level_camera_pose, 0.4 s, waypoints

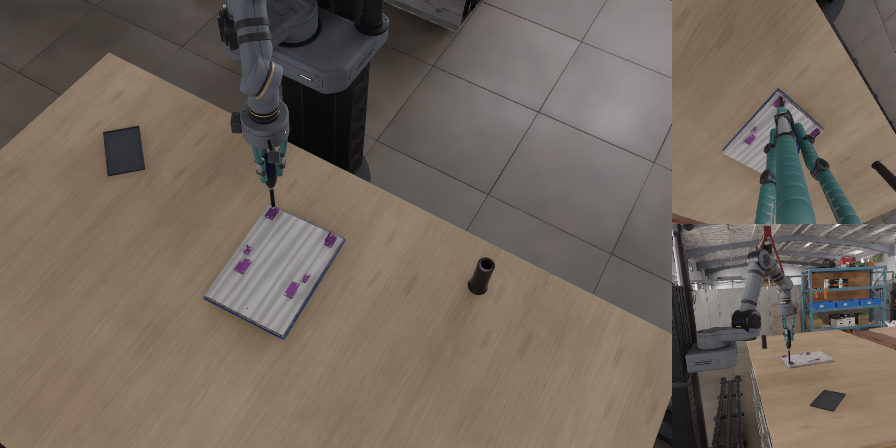R -131 1302 972, -1 100 0, 54 1 84, 30. Base. Camera 1475, 1 84 54, 100 -2 0
R467826493499600500554501584030 B500500500

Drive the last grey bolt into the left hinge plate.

R467827493499600500554501584010
